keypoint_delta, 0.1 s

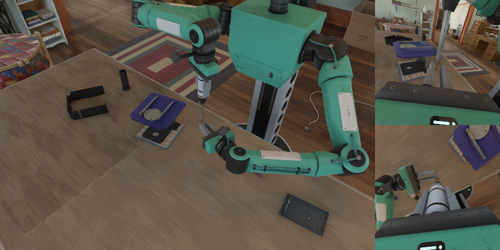R 43 554 731, 0 100 1, -48 -1 88, 36. L 52 715 717, -48 8 87, 88 1 48, 12. Base. Camera 883, -1 70 71, 100 2 0

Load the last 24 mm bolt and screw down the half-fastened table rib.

R478497526495499508504500491 L516498481504511499504505501 B500500500
